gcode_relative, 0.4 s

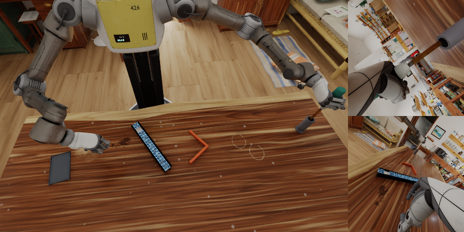R 544 -193 124, -1 0 -100, 5 100 0, 23, tips 15 23 122, 17 78 124, 6 47 80, -11 43 71. L 528 890 241, 56 83 -4, -83 56 2, 0, tips 22 -64 115, 22 -41 72, 6 -40 72, -10 -37 66. Base. Camera 914 124 869, -56 4 -83, 11 99 -2

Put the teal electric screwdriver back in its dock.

T1 G91 G1 X0.0 Y0.0 Z0.0 A0.0 B0.0 C0.0 S23.2
T2 G91 G1 X1.1 Y0.6 Z-42.2 A0.1 B-0.4 C0.1 S0.0
